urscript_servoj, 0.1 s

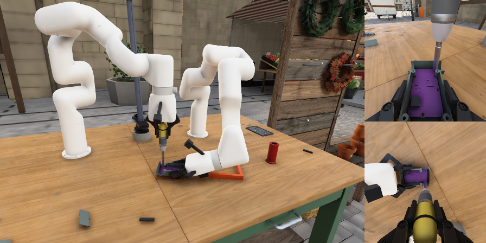R joints 31 0 17 125 1 55 76, 365 3 182, -1 0 -100, -49 -87 0, 31. L joints 9 39 3 116 65 77 -155, 413 43 33, -47 -82 -34, -87 49 0, 62. Camera 1054 -230 480, -86 39 -33, 41 91 3
servoj([0.5364, -0.0055, 0.2909, 2.1835, 0.0096, 0.9653, 1.3321]) # right
rq_move(165) # right
servoj([0.1580, 0.6867, 0.0541, 2.0290, 1.1266, 1.3525, -2.7127]) # left
rq_move(77) # left

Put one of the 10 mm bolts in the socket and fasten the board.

servoj([0.5364, -0.0040, 0.2909, 2.1934, 0.0091, 0.9546, 1.3342]) # right
rq_move(255) # right
servoj([0.1580, 0.6860, 0.0544, 2.0306, 1.1280, 1.3516, -2.7127]) # left
rq_move(105) # left
